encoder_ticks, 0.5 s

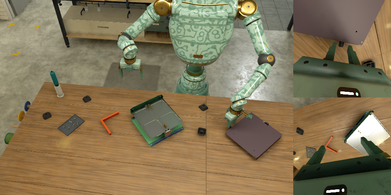R joints 18 48 -4 116 162 164 130, 370 -386 294, 0 0 -100, 0 100 0, 110. L joints 49 31 -76 68 81 -80 108, 463 232 53, 0 0 -100, 73 -69 0, 35. Torso joints 457. Base. Camera 1526 -91 1385, -67 -12 -73, -15 99 -3
2250,2590,2003,3362,3886,3914,3525,110,2603,2396,1178,2817,2969,1143,3277,35,457,0,0,2048

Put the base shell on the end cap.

2250,2590,2003,3362,3886,3914,3525,110,2582,2366,1179,2752,2945,1189,3234,35,457,0,0,2048
